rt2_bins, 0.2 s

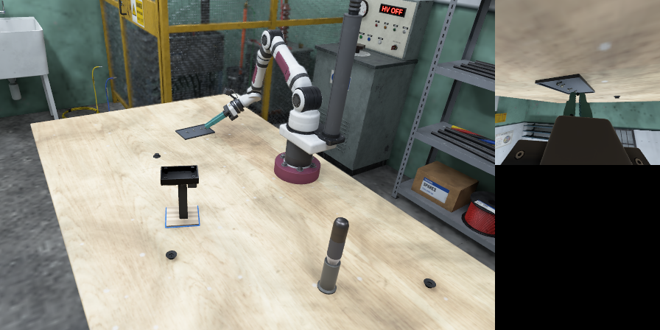R 150 -446 38, 79 -25 -56, 35 93 8, 6. Camera 830 913 728, -48 -72 -50, -85 52 6

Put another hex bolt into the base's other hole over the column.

0 150 136 134 162 138 102 235
